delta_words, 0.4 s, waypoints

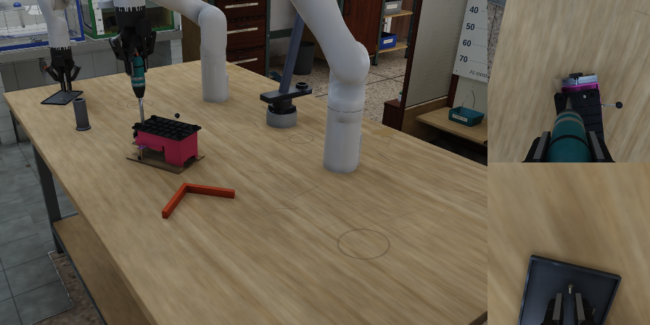R -681 548 1724, 1 100 -9, 100 0 10, 10. L -278 322 1185, 0 100 -1, 63 0 78, 36. Camera 586, 0 46 89, 100 0 0

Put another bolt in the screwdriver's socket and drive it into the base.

R down 9 away 1 cw 1 L right 1 up 37 near 1 tipaway 0 close 10
